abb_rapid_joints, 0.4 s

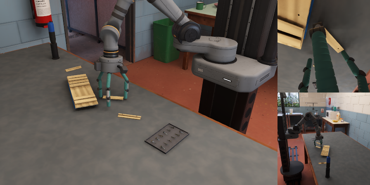R joints 57 -28 37 117 14 29 -7, 471 -265 14, 12 11 -99, -74 -65 -16, 118. Torso joints 675. Base. Camera 1070 537 612, -60 -63 -49, -73 69 1
MoveAbsJ [57.4,-27.9,37.0,117.0,14.2,28.5,-7.4], vmax, fine, tool0;
g_MoveTo 118.4;
Set_torso [674.6];
Set_base [0.0,0.0,0.0];

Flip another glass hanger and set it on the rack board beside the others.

MoveAbsJ [57.2,-27.9,36.8,117.3,14.0,28.2,-7.0], vmax, fine, tool0;
g_MoveTo 107.3;
